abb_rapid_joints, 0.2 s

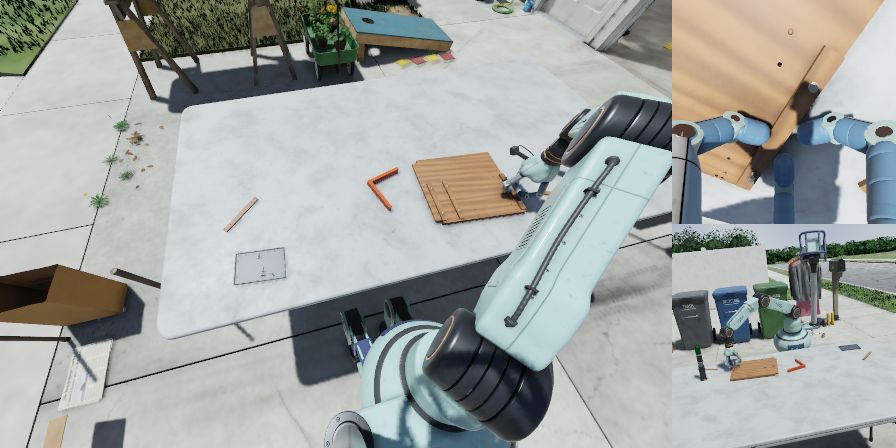R joints 54 52 65 12 58 35, 346 -517 19, 0 2 -100, -9 -100 -2, 26, tips 0 -22 132, 18 10 133, -18 10 132. Torso joints 180. Base. Head -14 62. Camera 41 194 650, 46 -11 -88, -24 -97 0
MoveAbsJ [54.4,52.2,64.6,11.7,58.1,35.1], vmax, fine, tool0;
g_MoveTo 25.8;
Set_thumb [0.0,-21.5,132.4];
Set_index [18.0,10.5,132.6];
Set_middle [-17.7,10.3,132.5];
Set_torso [180.0];
Set_base [0.0,0.0,0.0];
Set_head [-14.0,61.9];

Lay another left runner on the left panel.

MoveAbsJ [54.6,50.6,64.6,11.5,59.7,35.2], vmax, fine, tool0;
g_MoveTo 38.3;
Set_thumb [0.0,-27.5,132.4];
Set_index [24.0,13.5,132.6];
Set_middle [-24.7,14.3,132.5];
Set_head [-14.2,61.8];
